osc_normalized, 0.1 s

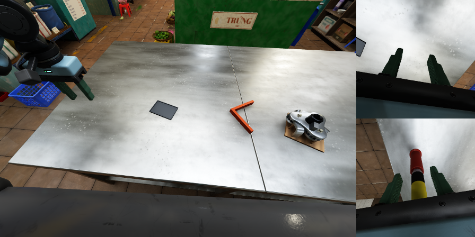R 338 -766 184, 2 -17 -99, 100 10 0, 56. L 489 333 171, 1 0 -100, -1 100 0, 49. Base. Camera 211 4 458, 58 3 -82, 5 -100 0

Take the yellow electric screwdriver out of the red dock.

[-0.001, -0.048, -0.020, 0.001, -0.001, 0.013, 0.11, 0.000, 0.000, 0.000, 0.000, 0.000, 0.000, 0.10, 0.000, 0.000, 0.000]
